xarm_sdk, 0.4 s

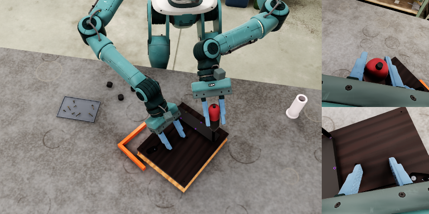R 651 -137 826, 49 39 -78, 63 -78 0, 56. L 690 -30 1002, 82 5 -57, -2 -99 -13, 33. Base. Camera 1154 -239 1830, -54 6 -84, 10 100 0
right.set_servo_cartesian([651.5, -136.6, 825.7, 179.9, -38.7, 39.0])
right.set_gripper_position(431)
left.set_servo_cartesian([689.8, -29.7, 1001.9, -167.3, -54.5, -11.6])
left.set_gripper_position(258)
base.move(0.0, 0.0, 0.0)

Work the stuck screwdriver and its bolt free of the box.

right.set_servo_cartesian([649.6, -138.2, 807.0, 180.0, -36.8, 39.1])
right.set_gripper_position(433)
left.set_servo_cartesian([690.7, -31.9, 998.6, -169.3, -53.9, -9.9])
left.set_gripper_position(79)
